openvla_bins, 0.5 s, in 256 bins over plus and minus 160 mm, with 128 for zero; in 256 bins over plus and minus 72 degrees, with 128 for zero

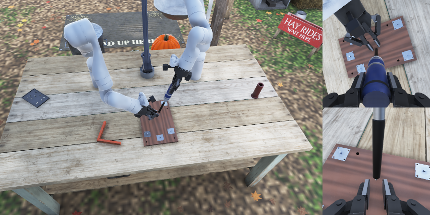R -39 31 1270, 63 24 74, 40 72 -57, 20. L 58 -103 1158, -37 68 64, 11 -65 75, 34. Camera 1844, 3 -63 -78

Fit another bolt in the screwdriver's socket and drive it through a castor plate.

75 123 107 129 126 131 24 135 104 128 129 131 125 1
